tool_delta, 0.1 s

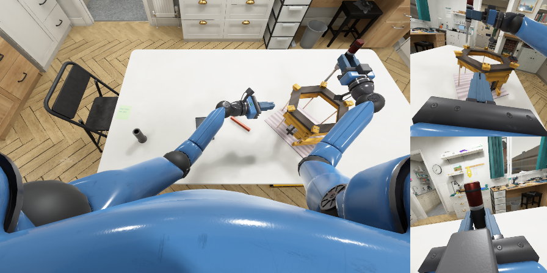R 578 471 583, -1 -2 100, 100 0 1, 30. L 299 618 455, 98 12 18, 18 0 -98, 2. Base. Head 0 64. Camera 826, 0 90 44, 100 0 0

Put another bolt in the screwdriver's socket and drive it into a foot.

R501499500500500500470 L510500504500503499498 B500500500 E501500
